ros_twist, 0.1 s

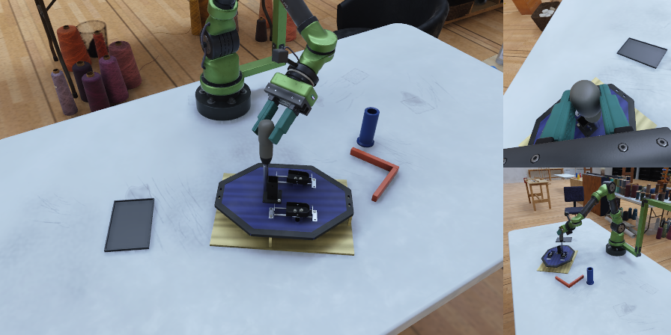R 420 -100 216, 29 -77 -56, -94 -33 -3, 34. Camera 1015 -469 768, -64 36 -68, 49 87 -1

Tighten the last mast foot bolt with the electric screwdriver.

twist: {linear: {x: 0.000, y: 0.000, z: 0.112}, angular: {x: 0.00, y: 0.00, z: 0.00}}
gripper: {position: 0.000}
